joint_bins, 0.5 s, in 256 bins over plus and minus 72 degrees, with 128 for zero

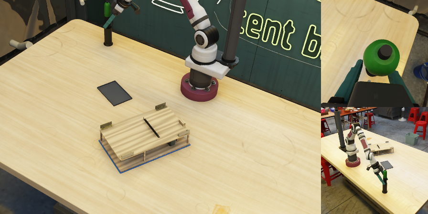R joints 104 42 90 36 30 -77, -63 -561 124, 18 -51 -84, -94 -34 0, 50. Camera 1498 624 1301, -66 -36 -66, -52 85 5

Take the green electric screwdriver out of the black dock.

128 128 128 128 128 128 0
